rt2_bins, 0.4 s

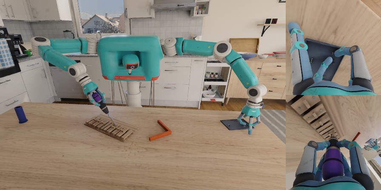R 405 -107 156, 10 53 -84, 10 84 54, 28, tips 0 -21 123, 20 0 122, 0 21 122, -20 0 122. L 321 727 6, 1 0 -100, 28 96 1, 13, tips 0 13 111, 93 0 112, 0 -13 111, -92 0 112. Base. Camera 1140 234 535, -91 -12 -40, -13 99 -2

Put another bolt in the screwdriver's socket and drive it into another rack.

0 128 128 128 128 128 128 227 128 128 128 128 128 128 128 128 128 128 128 128 127 124 124 128 128 128 229 128 128 128 128 128 128 128 128 128 128 128 128 128 128 128
